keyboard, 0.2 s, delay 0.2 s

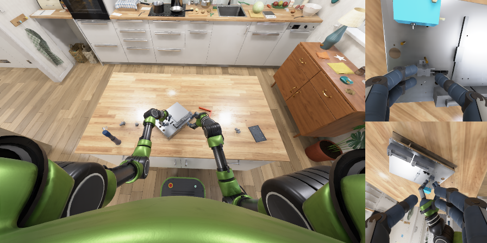R 57 718 419, -52 77 37, -29 25 -92, 27, tips 0 -22 146, 12 22 147, -12 21 147. L -134 887 506, 10 99 9, 72 -14 68, 29, tips 0 23 146, 12 -23 147, -12 -23 147. Base. Camera 978, 0 87 50, 100 0 0

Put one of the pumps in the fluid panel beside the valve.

R> x1 L> r35
